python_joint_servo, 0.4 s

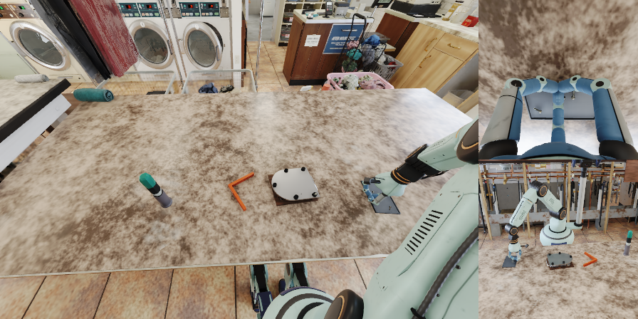R joints 46 32 100 15 43 -21, 327 -357 12, 0 6 -100, 81 -59 -4, 0, tips 0 -8 132, 7 4 132, -7 4 132. Torso joints 155. Base. Camera 57 207 639, 62 -3 -78, -4 -100 0
arm.servo_j([0.810, 0.562, 1.746, 0.263, 0.753, -0.368])
arm.gripper.move(0.000)
arm.move_thumb(0.000, -0.008, 0.132)
arm.move_index(0.007, 0.004, 0.132)
arm.move_middle(-0.007, 0.004, 0.132)
torso.move(0.155)
base.move(0.000, 0.000, 0.000)

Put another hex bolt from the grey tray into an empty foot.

arm.servo_j([0.812, 0.552, 1.746, 0.260, 0.762, -0.366])
arm.move_thumb(0.000, -0.006, 0.130)
arm.move_index(0.005, 0.002, 0.131)
arm.move_middle(-0.005, 0.002, 0.130)
